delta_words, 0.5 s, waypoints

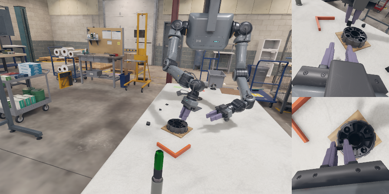R 241 439 869, -32 94 -10, -29 0 96, 19. L 417 442 889, -91 30 -27, -29 -1 96, 31. Base. Camera 549, 1 34 94, 100 -4 0

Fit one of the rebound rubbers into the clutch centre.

R left 6 down 25 away 1 cw 1 close 8 L right 0 tipaway 0
